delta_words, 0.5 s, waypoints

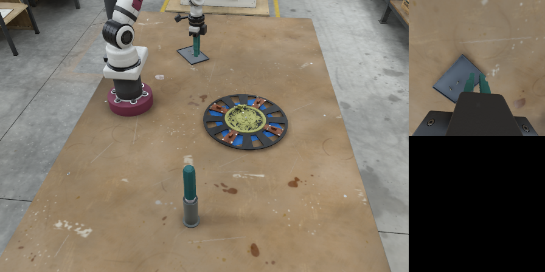R -31 752 1330, 0 100 1, -33 1 -94, 11. Camera 1563, 0 69 72, 100 0 0

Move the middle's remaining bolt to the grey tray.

R right 54 up 3 near 118 tipnear 1 cw 36 open 5
